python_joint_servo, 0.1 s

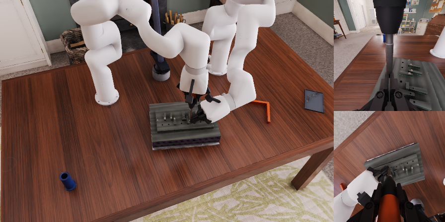R joints 20 4 18 102 -1 74 73, 456 -29 1054, 1 0 -100, -57 -82 0, 30. L joints 8 18 10 133 96 66 -150, 456 -5 906, 0 -97 -26, -100 0 0, 2. Camera 1114 -387 1861, -60 23 -77, 35 94 1
right.servo_j([0.345, 0.062, 0.317, 1.784, -0.026, 1.294, 1.276])
right.gripper.move(0.030)
left.servo_j([0.148, 0.309, 0.167, 2.316, 1.679, 1.148, -2.614])
left.gripper.move(0.002)

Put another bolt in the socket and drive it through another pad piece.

right.gripper.move(0.000)
left.gripper.move(0.000)
